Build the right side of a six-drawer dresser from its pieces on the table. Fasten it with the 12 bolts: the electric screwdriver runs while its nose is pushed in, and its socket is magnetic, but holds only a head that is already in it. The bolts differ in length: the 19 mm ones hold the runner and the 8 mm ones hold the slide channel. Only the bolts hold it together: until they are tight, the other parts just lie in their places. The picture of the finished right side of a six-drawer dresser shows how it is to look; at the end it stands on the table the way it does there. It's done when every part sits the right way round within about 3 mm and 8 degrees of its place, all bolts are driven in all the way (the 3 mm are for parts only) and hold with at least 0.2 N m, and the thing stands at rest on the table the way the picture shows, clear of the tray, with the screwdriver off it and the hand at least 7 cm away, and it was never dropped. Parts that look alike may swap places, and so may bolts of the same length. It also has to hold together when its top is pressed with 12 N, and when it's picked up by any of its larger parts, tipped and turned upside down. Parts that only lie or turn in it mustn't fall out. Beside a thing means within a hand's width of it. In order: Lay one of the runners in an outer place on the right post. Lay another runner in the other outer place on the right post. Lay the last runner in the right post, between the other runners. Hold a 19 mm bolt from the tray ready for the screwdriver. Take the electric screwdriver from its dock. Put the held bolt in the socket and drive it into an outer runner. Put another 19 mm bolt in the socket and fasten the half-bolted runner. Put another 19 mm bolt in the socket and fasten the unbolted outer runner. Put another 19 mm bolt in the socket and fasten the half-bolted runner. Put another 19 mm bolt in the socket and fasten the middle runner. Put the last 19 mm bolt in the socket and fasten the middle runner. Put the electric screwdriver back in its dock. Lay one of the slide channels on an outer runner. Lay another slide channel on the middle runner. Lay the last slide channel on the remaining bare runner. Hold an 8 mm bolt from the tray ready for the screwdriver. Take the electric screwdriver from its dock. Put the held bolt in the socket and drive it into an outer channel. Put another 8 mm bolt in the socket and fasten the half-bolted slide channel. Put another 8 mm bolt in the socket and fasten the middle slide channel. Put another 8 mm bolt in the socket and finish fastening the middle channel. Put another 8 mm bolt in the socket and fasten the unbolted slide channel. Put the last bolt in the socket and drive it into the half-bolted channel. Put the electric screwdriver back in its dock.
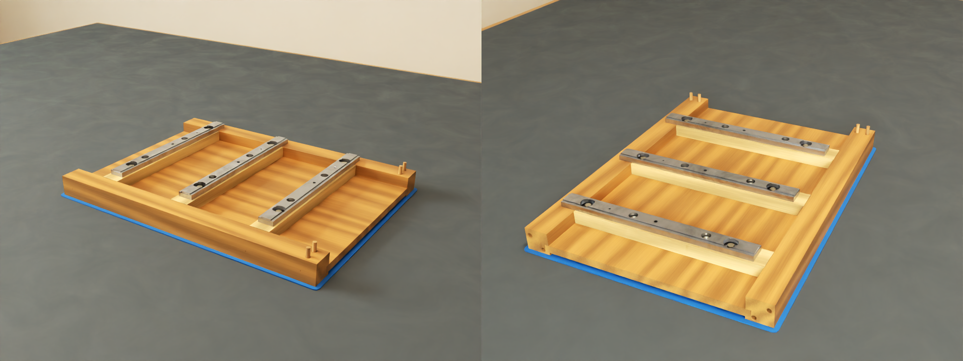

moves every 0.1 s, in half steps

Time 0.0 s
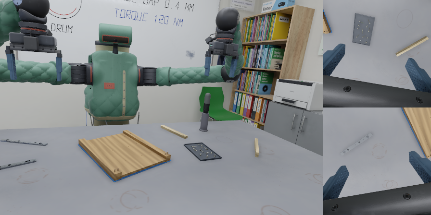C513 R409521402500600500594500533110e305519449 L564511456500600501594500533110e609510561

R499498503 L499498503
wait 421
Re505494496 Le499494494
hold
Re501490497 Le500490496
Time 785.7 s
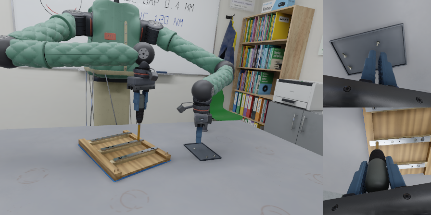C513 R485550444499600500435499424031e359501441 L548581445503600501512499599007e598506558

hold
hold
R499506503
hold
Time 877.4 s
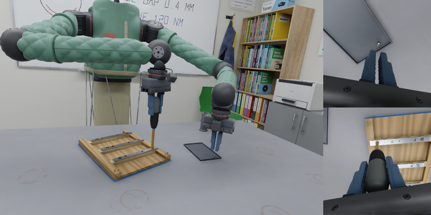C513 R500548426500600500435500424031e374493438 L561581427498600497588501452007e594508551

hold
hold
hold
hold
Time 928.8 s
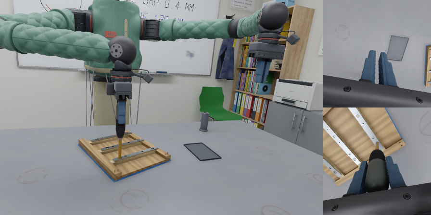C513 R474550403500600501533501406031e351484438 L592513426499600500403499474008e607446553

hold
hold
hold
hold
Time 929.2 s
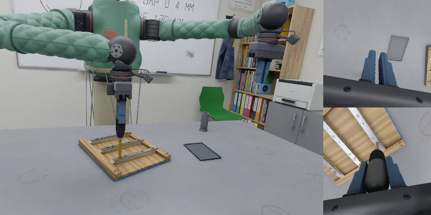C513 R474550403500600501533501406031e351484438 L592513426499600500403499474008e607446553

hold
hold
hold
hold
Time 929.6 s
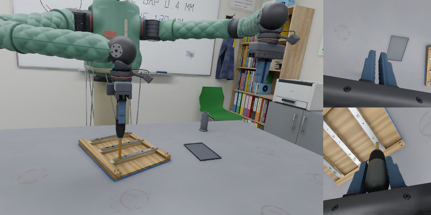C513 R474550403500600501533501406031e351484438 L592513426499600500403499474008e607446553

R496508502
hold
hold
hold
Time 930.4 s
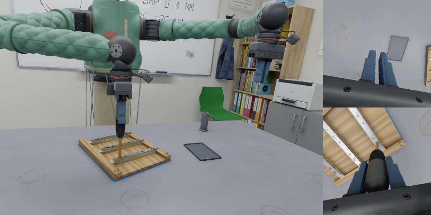C513 R474550403501600501533501406031e351484438 L592513426499600500403499474008e607446553

hold
hold
hold
hold
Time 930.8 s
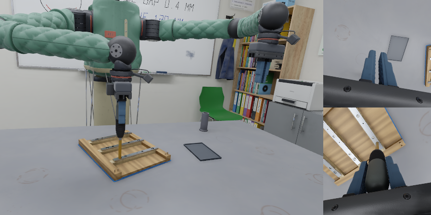C513 R474550403501600501533501406031e351484438 L592513426499600500403499474008e607446552

hold
hold
hold
hold
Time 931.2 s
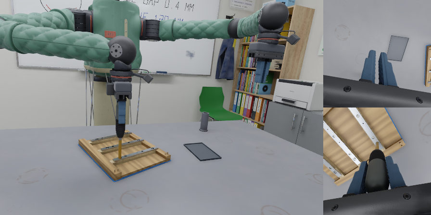C513 R474550403501600501533501406031e351484438 L592513426499600500403499474008e607446552

hold
hold
hold
hold
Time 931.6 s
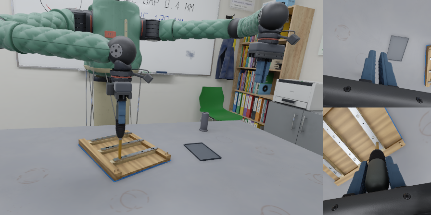C513 R474550403501600501533501406031e351484438 L592513426499600500403499474008e607446552

hold
hold
hold
hold
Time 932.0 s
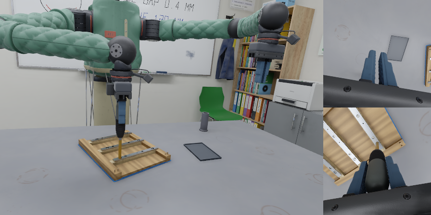C513 R474550403501600501533501406031e351484438 L592513426499600500403499474008e607446553

hold
hold
hold
hold
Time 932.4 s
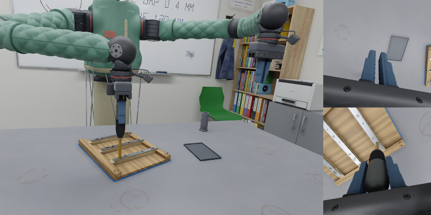C513 R474550403501600501533501406031e351484438 L592513426499600500403499474008e607446553

hold
hold
hold
hold
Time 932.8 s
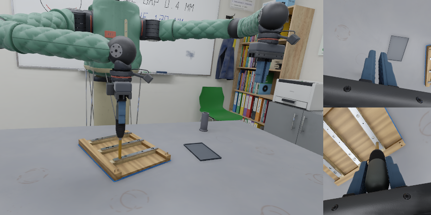C513 R474550403501600501533501406031e351484438 L592513426499600500403499474008e607446553

hold
hold
hold
hold
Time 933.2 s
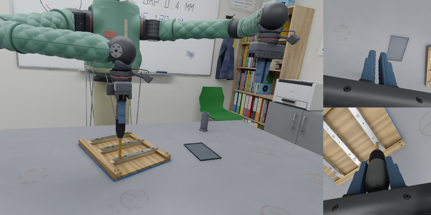C513 R474550403501600501533501406031e351484438 L592513426499600500403499474008e607446553

hold
hold
hold
hold
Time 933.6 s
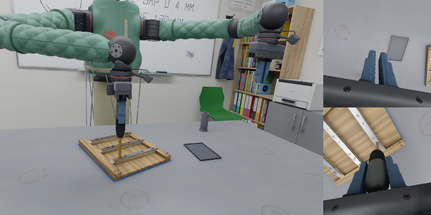C513 R474550403501600501533501406031e351484438 L592513426499600500403499474008e607446553

hold
hold
hold
hold
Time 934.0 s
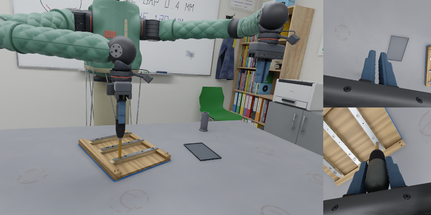C513 R474550403501600501533501406031e351484438 L592513426499600500403499474008e607446553

hold
hold
hold
hold
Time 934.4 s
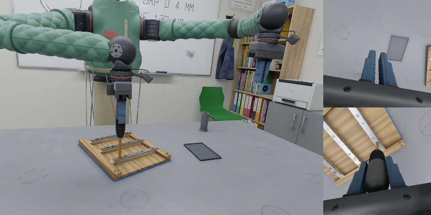C513 R474550403501600501533501406031e351484438 L592513426499600500403499474008e607446553

hold
hold
hold
hold
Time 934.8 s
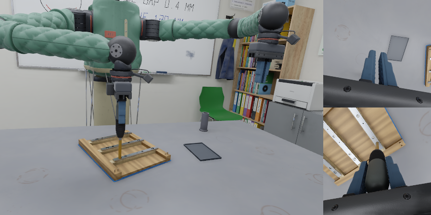C513 R474550403501600501533501406031e351484438 L592513426499600500403499474008e607446553

hold
hold
hold
hold
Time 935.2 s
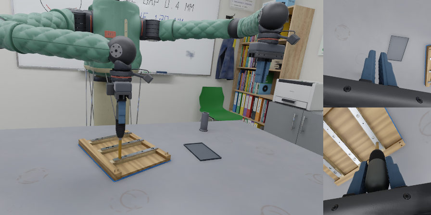C513 R474550403501600501533501406031e351484438 L592513426499600500403499474008e607446553

hold
hold
hold
hold
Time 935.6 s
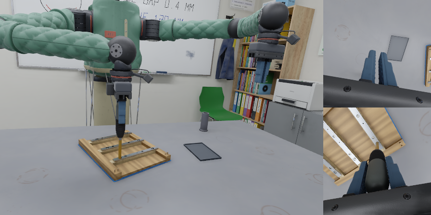C513 R474550403501600501533501406031e351484438 L592513426499600500403499474008e607446553

R496498502
R496484502
R496466502
R499450503
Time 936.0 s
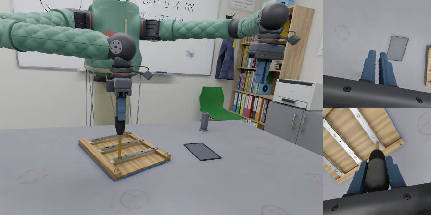C513 R474546403501600501533500406031e350483438 L592513426499600501403499474008e607446553

R516440524500494500500
R537448551500486500500
R559460572500480500500
R565474576500480500500
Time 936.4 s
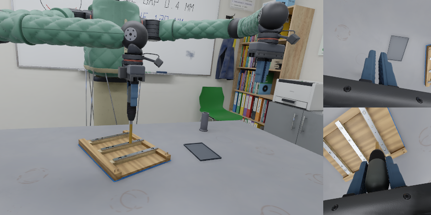C513 R483537414501600500543500410031e356479436 L592512427499600500403499474008e607446553

R566480579500480500500
R566480579500478500500
R567478581500478500500
R570480582499478498500
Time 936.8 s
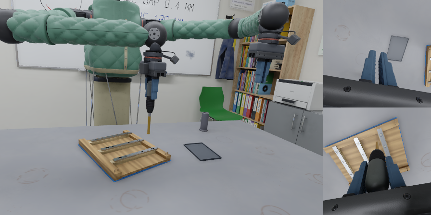C513 R498534431500600500556500417031e368479435 L592513426499600501403499474008e607446553

R569480580499478498500
R566480577500478500500
R566478579500478500500
R566480579500478500500
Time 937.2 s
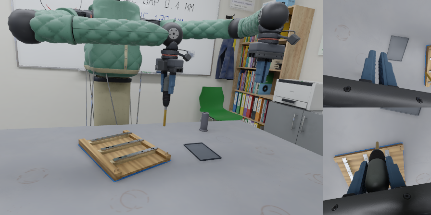C513 R513530447500600500569500428031e384478436 L592513426499600500403499474008e607446553

R565480580500478500500
R560478580500478500500
R561478582499478498500
R563482581499478498500
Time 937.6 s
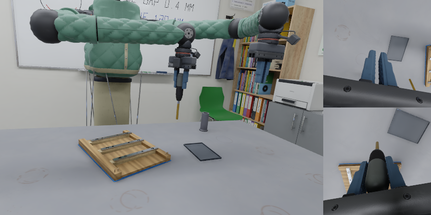C513 R527527464500600500580499440031e400476438 L592513426499600501403499474008e607446553

R565482582500478500500
R569480580500478500500
R569480580500478500500
R565480582500478500500
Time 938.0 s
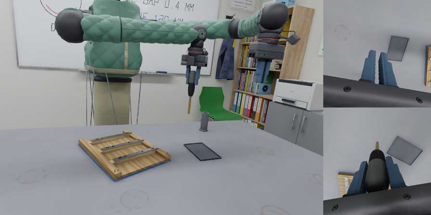C513 R542524481500600500589500454031e418474444 L592513426499600501403499474008e607446553

R564478583500478500500
R562480579499480498500e587502543
R565480580501480497500
R567480581502478499500
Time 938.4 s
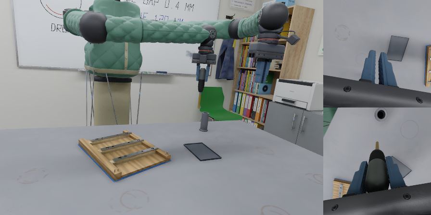C513 R557520498500600500595500469031e436472452 L592513426499600501403499474008e607446552

R565480576500478500500
R559488574500480500500
R543502557499484498500
R518522529
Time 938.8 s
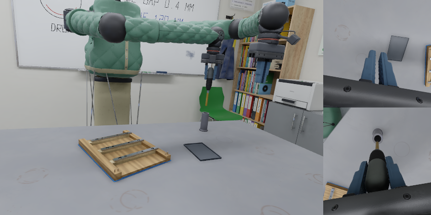C513 R568521511500600500598500481031e451470462 L592513427499600500403499474008e607446552

R502522508 L496496500
hold
hold
hold
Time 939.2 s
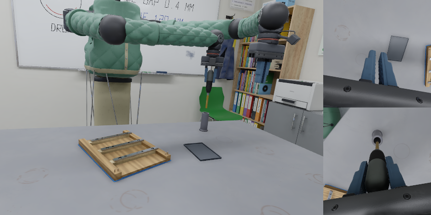C513 R568523512500600500598500481031e451472462 L592513426499600501403499474008e607446552

hold
hold
hold
hold
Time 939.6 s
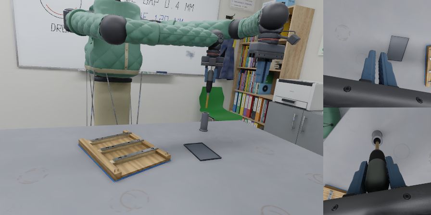C513 R568523512500600500598500481031e451472462 L592513426499600500403499474008e607446552

hold
hold
hold
hold
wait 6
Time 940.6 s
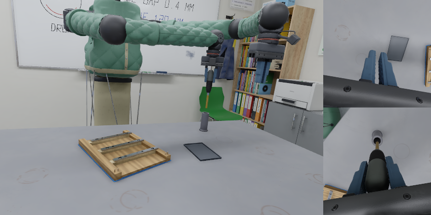C513 R568523512500600500598500481031e451472462 L592513426499600500403499474008e607446552

hold
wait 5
R496516502
R497546499
R497568499e502550514
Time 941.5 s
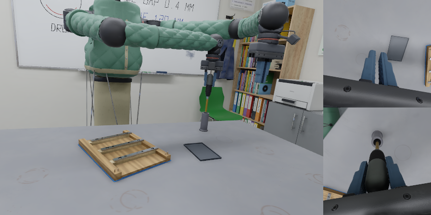C513 R568530511500600500598500481031e451474463 L592513426499600500403499474008e607446552

R496570500
R495572503
R496568502502500499500
R496554500
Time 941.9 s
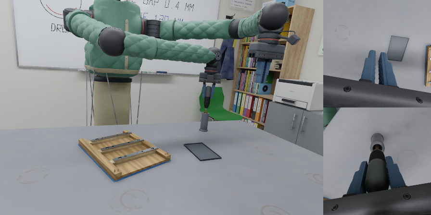C513 R568546511500600501598500481031e450483464 L592513426499600500403499474008e607446552

R496540502500500500500
R496528502
R497520504
R496510502
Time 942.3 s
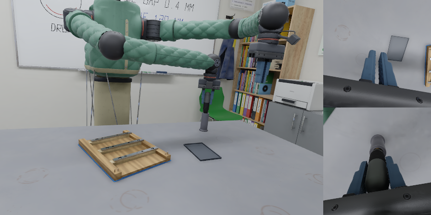C513 R568553512500600500598500481031e450487465 L592513426499600500403499474008e607446552

hold
R496496502
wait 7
R497498504
hold
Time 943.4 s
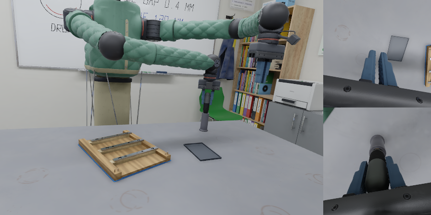C513 R568553512500600500598500481031e450487465 L592513426499600500403499474008e607446552

hold
hold
R496498502
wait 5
Re513486505
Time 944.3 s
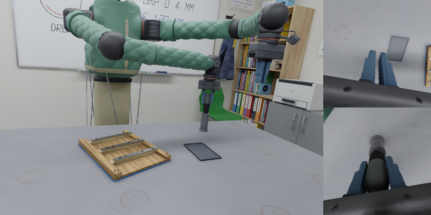C513 R568553512500600500598500481031e450487465 L592513426499600500403499474008e607446552

R496498502
hold
R495498503
hold
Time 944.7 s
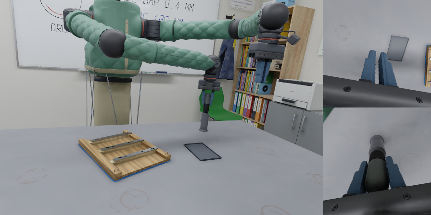C513 R568554511500600500598500481031e450485465 L592513426499600500403499474008e607446552

hold
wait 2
R497500504
hold
R495498503
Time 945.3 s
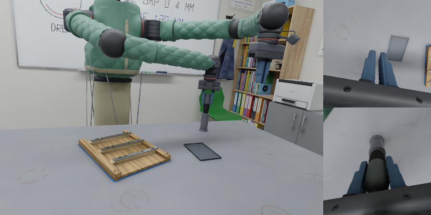C513 R568554512500600500598500481031e451485465 L592513426499600500403499474008e607446552

hold
hold
R493498503
hold
hold
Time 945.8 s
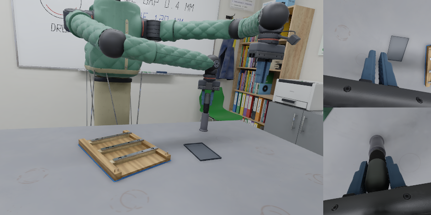C513 R568554512501600500598499481031e450485465 L592513426499600500403499474008e607446552

hold
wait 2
Re513494509
hold
R495500504
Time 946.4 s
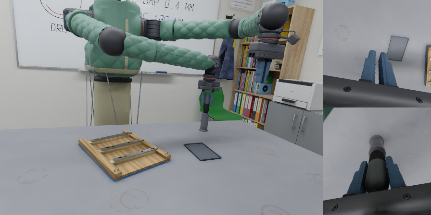C513 R568554512501600500598499481031e450483464 L592513426499600500403499474008e607446552

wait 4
R495498503
R495498503501500502527
hold
hold
hold
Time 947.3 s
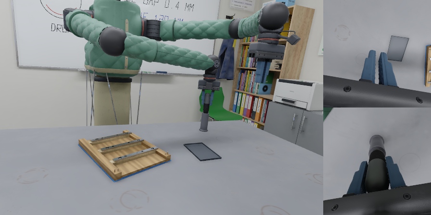C513 R568554512501600499598499481031e451483465 L592513426499600500403499474008e607446552

hold
hold
hold
hold
hold
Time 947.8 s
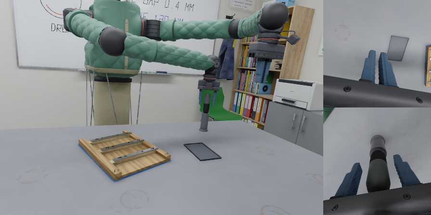C513 R568554512500600500598500481058e451483465 L592513426499600500403499474008e607446552

R499484503
R499462503
R498438501
R496422500
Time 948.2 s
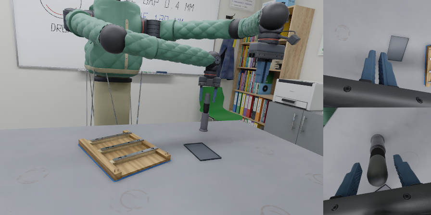C513 R568547512500600500598500481058e451479464 L592513426499600501403499474008e607446552

R495418503
R494420501
R496436502
R498450501
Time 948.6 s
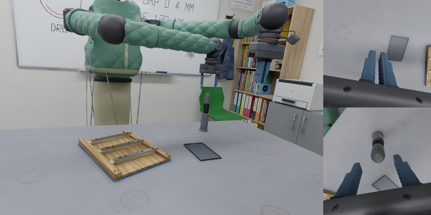C513 R567531512500600500598500481058e451471462 L592513426499600500403499474008e607446552

R499470503
R498486501
R496494502
R496496502
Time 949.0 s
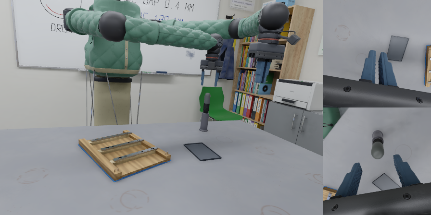C513 R568528512500600500598500481058e451469462 L592513426499600501403499474008e607446552

hold
hold
hold
hold
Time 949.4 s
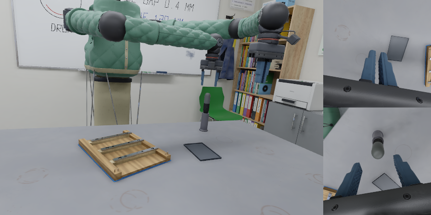C513 R568528512500600500598500481058e451469462 L592513426499600500403499474008e607446552

hold
hold
hold
hold
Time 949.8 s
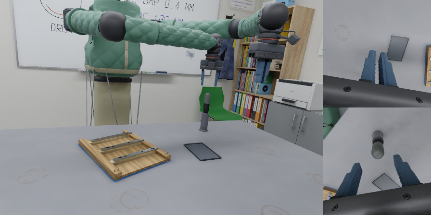C513 R568528512500600500598500481058e451469462 L592513426499600500403499474008e607446552

done
